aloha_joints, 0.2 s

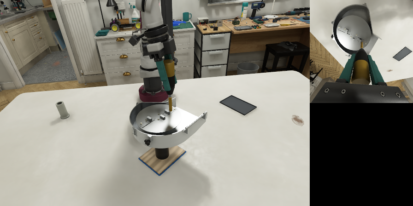R joints -4 19 81 -14 87 -84, 432 76 306, 11 19 -98, -87 50 0, 36. Camera 993 50 613, -83 -4 -56, 1 100 -9
[-0.075, 0.331, 1.418, -0.251, 1.514, -1.458, 0.45]

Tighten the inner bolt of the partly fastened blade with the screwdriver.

[-0.077, 0.331, 1.415, -0.246, 1.512, -1.456, 0.00]
